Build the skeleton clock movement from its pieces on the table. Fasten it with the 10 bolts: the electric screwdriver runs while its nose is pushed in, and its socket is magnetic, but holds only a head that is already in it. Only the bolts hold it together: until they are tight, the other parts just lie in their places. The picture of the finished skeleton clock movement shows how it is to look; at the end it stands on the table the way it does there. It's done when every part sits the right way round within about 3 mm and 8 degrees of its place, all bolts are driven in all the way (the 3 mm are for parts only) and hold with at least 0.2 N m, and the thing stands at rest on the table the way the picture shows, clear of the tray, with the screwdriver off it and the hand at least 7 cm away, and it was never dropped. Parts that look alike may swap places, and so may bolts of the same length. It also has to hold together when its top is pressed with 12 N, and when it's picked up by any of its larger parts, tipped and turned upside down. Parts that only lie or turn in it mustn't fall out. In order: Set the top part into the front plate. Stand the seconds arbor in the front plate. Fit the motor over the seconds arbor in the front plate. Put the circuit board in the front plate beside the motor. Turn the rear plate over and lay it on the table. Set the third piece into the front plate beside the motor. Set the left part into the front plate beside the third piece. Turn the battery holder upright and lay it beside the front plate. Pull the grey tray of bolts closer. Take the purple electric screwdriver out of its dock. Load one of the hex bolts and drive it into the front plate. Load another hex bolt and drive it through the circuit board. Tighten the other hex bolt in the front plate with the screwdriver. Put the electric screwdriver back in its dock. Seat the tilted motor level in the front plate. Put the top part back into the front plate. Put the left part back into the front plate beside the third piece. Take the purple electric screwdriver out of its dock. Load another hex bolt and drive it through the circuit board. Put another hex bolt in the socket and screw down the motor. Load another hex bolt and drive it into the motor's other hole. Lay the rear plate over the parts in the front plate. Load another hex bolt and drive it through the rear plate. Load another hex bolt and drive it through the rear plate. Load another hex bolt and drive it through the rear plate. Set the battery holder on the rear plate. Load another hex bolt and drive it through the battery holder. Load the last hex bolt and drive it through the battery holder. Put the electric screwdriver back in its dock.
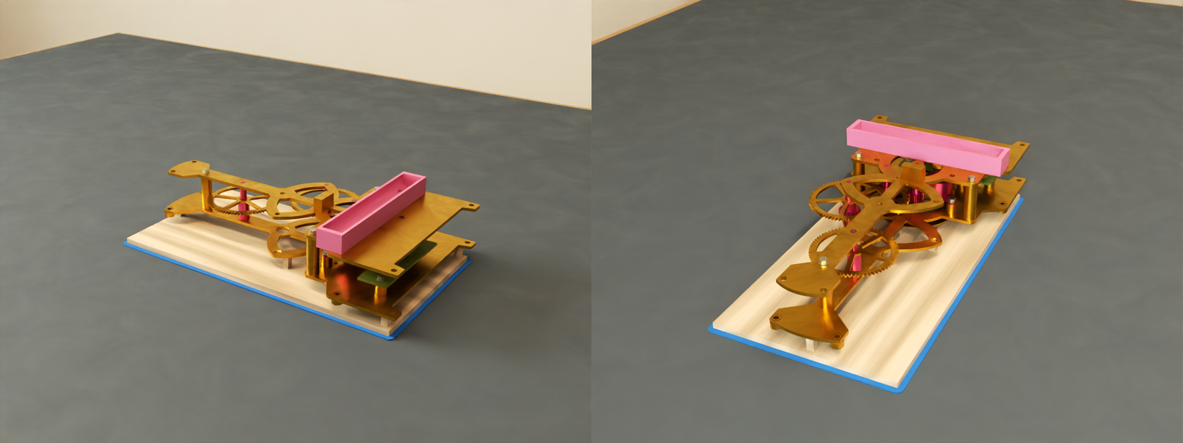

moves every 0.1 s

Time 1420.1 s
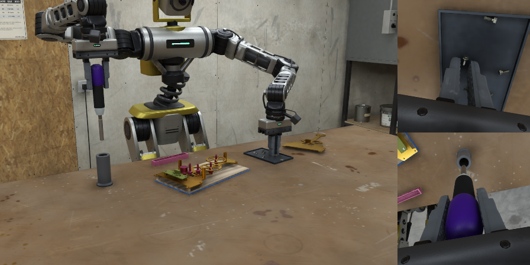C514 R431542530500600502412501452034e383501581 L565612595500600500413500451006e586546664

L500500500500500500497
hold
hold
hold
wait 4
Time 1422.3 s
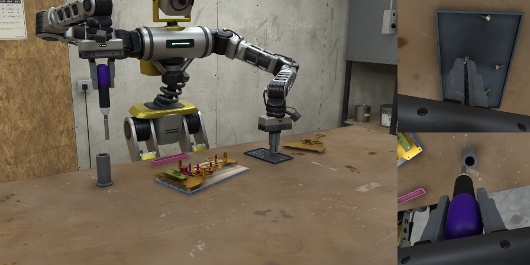C514 R437542533500600502412501452034e385500580 L564608595497600497411496455002e587544665

R541498522 L489489495492518512500
R544498523 L486493495490522514500
R545497523e523488492 L485494494489523515500
R545497523 L485494493488523515500
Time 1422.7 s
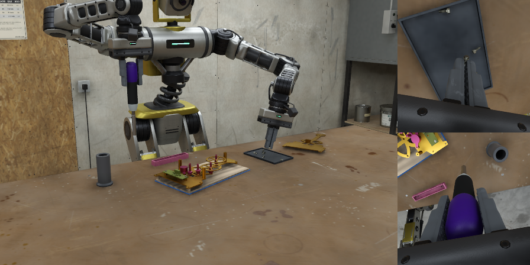C514 R455542542500600502412501452034e393497577 L559604593475596488405474487002e588545670

R544498523 L486493494486523515500
R545498524 L486492494484523514500
R546497524 L485493495482522514500
R546496524e536487495 L485493495481520513500
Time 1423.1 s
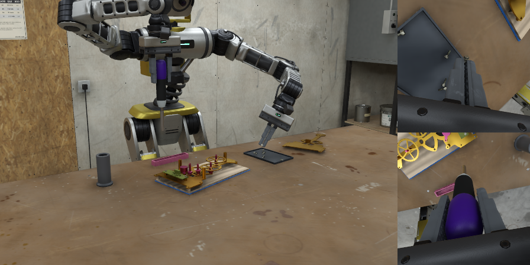C514 R475541553500600502412501452034e406493573 L552601590450584480415455527002e588549673

R546497524500500500500 L486493496480519512500
R544497524 L486492496479519512500
R544498525 L486491495477518512500
R544497524 L486491495476516511500
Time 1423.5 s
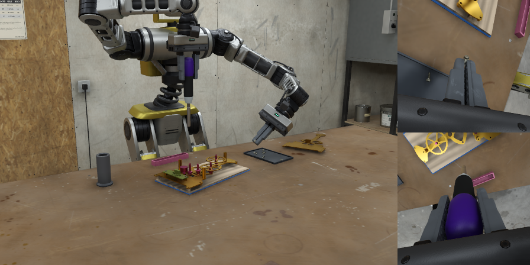C514 R495540563499600502412500452034e423488572 L546598588429565473435456562002e585555675

R544496524 L486491495475514511500
R545496523 L486491494474512511500
R545498522499500500500e544494511 L487491494474511510500
R544499522 L487491496475510509500
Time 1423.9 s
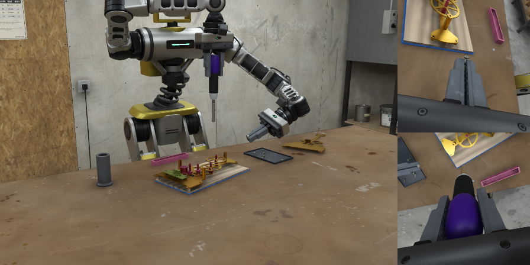C514 R514540574499600502412500452034e442486575 L540594585415541467455476586002e581562675

R541498522 L486491496477509508500
R533504518 L485493496482507507500
R525512513 L484493495487505505500
R514516506 L485494495492503503500
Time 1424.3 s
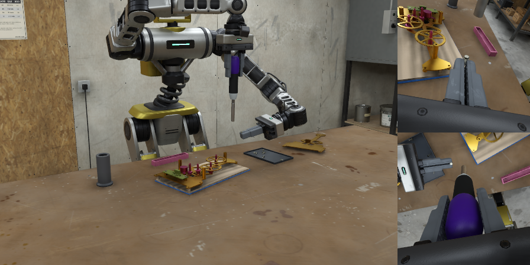C514 R528541581499600502412500452034e457488580 L535591584409524468466496594002e575568672

R506515501 L487496495
R501509499 L492498497
L497500500500500500500
L500500501
